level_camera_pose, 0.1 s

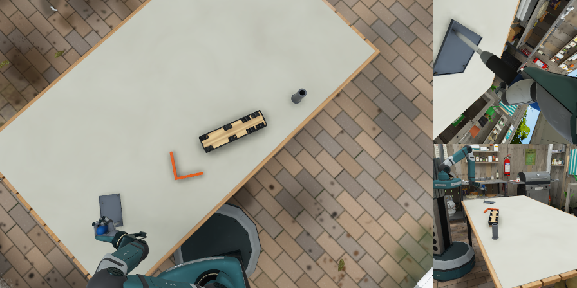R -458 1209 -148, -45 26 85, -83 23 -51, 0, tips 36 63 103, 19 35 71, 5 36 69. Base. Camera 1386, 1 99 11, 100 -1 0
R385802213455526585417523449000t500500500i500500500m500500500 B500500500

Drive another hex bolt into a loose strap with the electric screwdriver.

R385802210453526584418523447000t499502499i502510487m501509485
